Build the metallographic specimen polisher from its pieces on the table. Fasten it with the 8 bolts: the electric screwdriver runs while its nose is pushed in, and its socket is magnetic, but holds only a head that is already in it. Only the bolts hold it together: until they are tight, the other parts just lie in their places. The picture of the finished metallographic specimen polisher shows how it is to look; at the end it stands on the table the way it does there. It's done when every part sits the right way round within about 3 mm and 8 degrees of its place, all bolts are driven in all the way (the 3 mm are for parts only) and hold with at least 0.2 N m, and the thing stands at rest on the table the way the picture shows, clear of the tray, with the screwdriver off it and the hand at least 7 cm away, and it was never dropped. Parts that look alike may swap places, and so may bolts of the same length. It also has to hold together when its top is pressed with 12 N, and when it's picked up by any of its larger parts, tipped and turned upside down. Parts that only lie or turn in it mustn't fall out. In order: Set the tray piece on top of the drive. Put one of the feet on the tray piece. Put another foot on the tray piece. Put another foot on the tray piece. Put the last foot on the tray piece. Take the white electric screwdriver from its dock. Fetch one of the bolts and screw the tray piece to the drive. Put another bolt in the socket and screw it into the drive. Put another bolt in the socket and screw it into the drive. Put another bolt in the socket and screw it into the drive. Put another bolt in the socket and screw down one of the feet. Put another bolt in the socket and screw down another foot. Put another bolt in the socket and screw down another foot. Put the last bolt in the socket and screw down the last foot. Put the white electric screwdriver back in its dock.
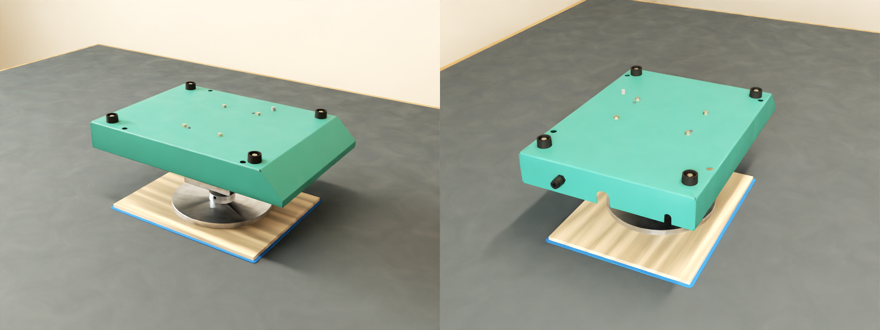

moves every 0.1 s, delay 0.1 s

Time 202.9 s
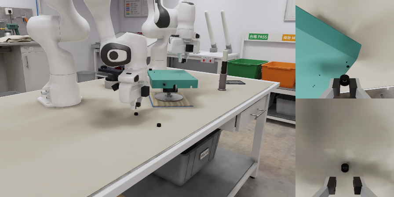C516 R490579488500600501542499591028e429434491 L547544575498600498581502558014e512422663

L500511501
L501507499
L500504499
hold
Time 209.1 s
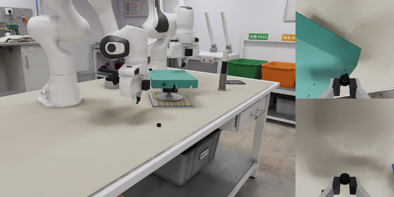C516 R490571488501600501541499591014e425430497 L547548576499600499582501558014e515422659

R507475510499500501500
R509480514
R511482515
R515480522
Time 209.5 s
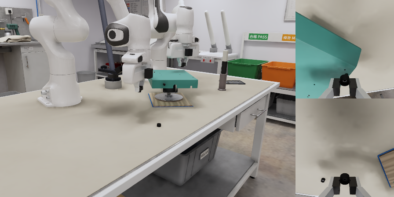C516 R493561492500600500541500591014e423424519 L547548576500600499582501558014e515422659

R522477531
R527474538
R526473540
R523477537
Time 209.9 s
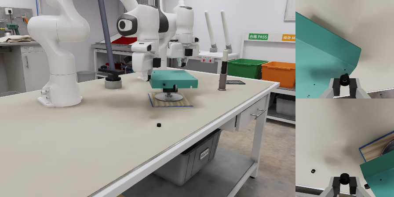C516 R502551506500600499542501591014e422424540 L547548576500600499582501558014e515422659

R519483532
R513494521
R507504509
R502509502
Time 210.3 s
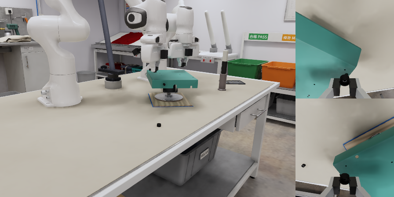C516 R509545517500600499541501591014e419425548 L547548576500600499582501558014e514422659

R500507500
R500504500
R500503500
hold
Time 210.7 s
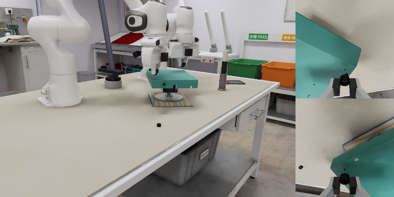C516 R509548517500600500541500591014e421425544 L547548576500600499582501558014e514422659

hold
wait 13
R500501500500500500509 L500501500501500500509
R501505500 L500505500
R501508499 L500509500500500500500
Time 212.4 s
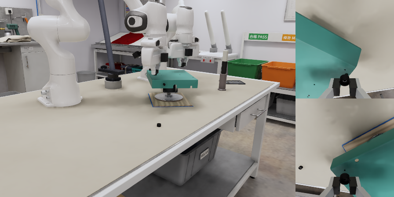C516 R509549517500600500541500591014e421425544 L547548576500600500582500558014e515422659

R501508499500500500509 L500510501
R501507499500500500509 L499508501500500500509
L499505500
R500502500500500500509 L500502500500500500509
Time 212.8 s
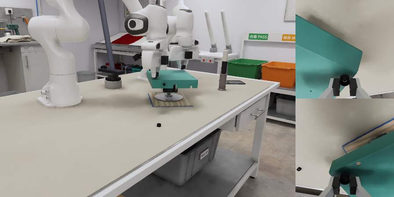C516 R509552517499600500541501591015e424425538 L547552576500600500582500558015e517422656

R500501500 L501501500
hold
hold
R500500500500500500515 L500500500500500500514
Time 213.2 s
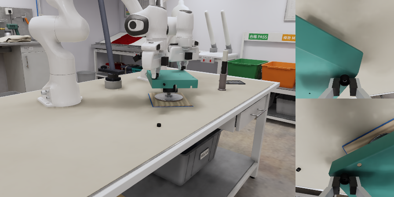C516 R510553517499600500541501591015e425425537 L547553576499600500582500558015e517422655

R500500500500500500509 L500500500500500500509
hold
R500500500500500500497
hold
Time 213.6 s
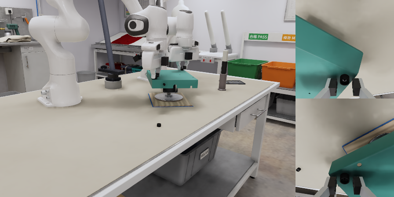C516 R510553517499600500541501591024e425425537 L547553576500600500582500558024e517422655

hold
R500500500500500500497
hold
hold
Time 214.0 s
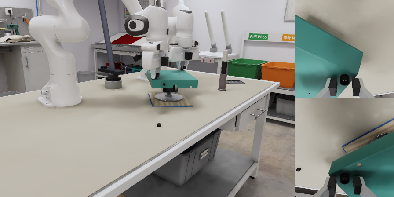C516 R510553517499600500541501591027e425425537 L547553576500600500582500558024e517422655

R500498500 L500498500
R500494500 L500495500
R500488500 L500490499
R500482499500500500504 L500488499
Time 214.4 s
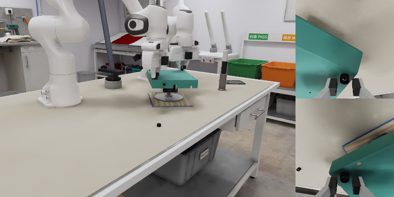C516 R509552517499600500541501591024e424425539 L547552576500600500582500558024e517422656

R500480496 L500490499
R500484489 L500494500
R501501474 L500497501
R501516462 L500498501
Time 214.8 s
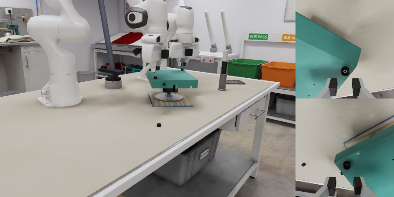C516 R509545516500600500541500591028e419425546 L547548576499600500582500558024e514422659

R500519464
R501513474 L500499500
R502510479e496503432
R501510479
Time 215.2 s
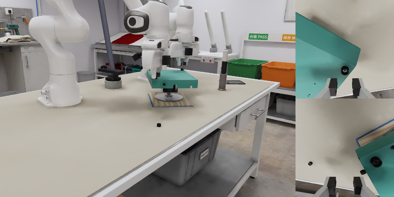C516 R510550502499600500541501591028e424424525 L547547576500600500582500558024e514422660

R501514476
R503519466
R503524456
R503526452
